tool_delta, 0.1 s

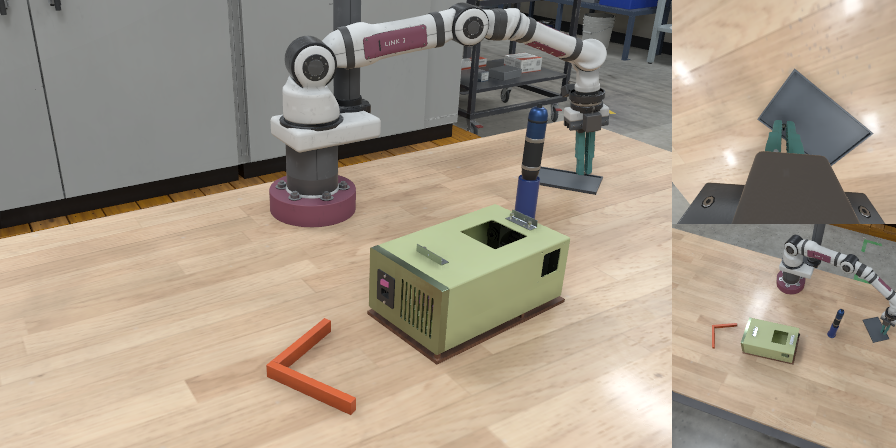R 534 555 1405, 12 99 2, -99 13 -8, 6. Camera 583, 0 44 90, 100 0 0

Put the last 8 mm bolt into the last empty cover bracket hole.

R499504500499502519494
